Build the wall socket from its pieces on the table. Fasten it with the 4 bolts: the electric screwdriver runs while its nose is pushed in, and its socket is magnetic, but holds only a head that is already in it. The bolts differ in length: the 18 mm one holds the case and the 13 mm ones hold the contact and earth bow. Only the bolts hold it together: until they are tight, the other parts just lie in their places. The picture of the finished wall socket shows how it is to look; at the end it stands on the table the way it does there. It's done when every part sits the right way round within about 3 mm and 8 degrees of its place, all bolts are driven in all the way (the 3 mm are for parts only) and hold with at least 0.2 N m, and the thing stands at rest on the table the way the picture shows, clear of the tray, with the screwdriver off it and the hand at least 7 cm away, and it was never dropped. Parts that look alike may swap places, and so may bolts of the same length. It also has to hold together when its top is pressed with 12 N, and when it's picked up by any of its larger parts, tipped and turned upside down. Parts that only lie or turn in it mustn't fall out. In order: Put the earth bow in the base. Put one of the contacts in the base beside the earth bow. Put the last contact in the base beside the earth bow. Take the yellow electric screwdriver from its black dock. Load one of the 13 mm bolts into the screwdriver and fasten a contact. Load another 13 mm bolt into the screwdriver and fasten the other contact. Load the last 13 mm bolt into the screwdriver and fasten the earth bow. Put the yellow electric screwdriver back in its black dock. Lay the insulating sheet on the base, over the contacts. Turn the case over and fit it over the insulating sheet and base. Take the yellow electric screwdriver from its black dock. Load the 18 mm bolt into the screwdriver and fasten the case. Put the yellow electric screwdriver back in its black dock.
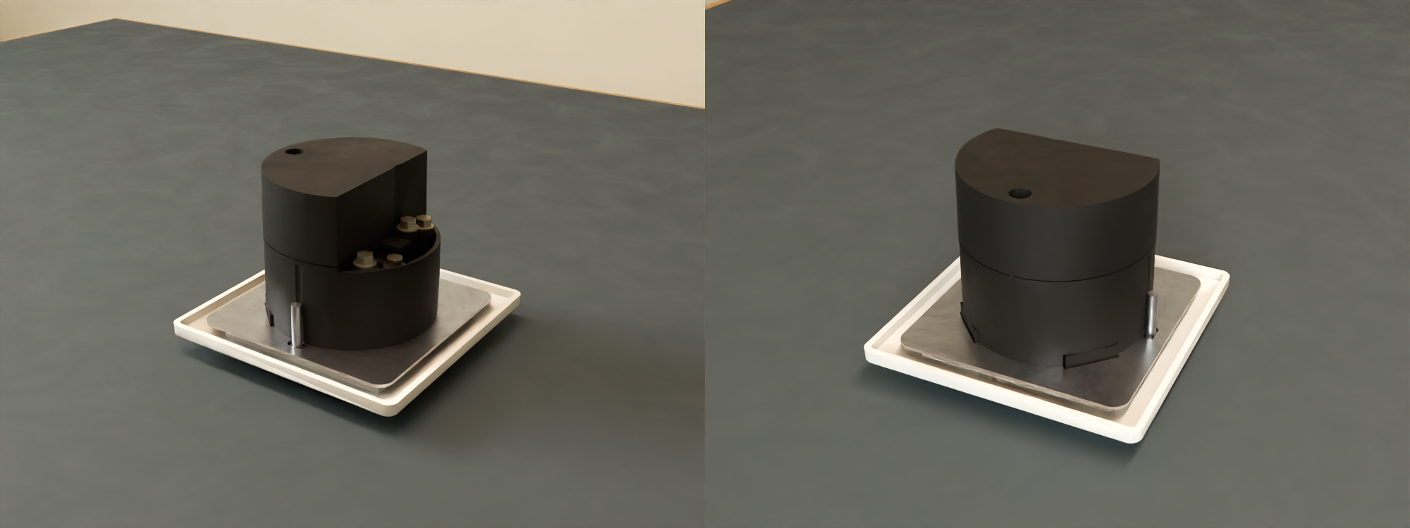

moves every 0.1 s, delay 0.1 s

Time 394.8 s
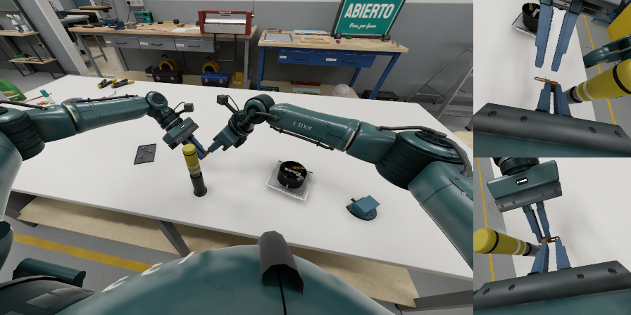C545 R478595353440578519541509591014e574552298 L474602350563568464462487409008e398546307

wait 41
R499501501
R497503501500499500500
R495505500
R493506500500499500500
R492507500500499500500
R493507501
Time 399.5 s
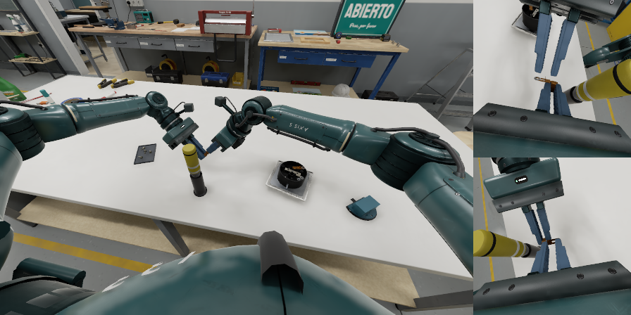C545 R476596353440578519540509591014e572553299 L474602350563568464462487409008e398546307

R496505501
R498502501500500500486
hold
hold
hold
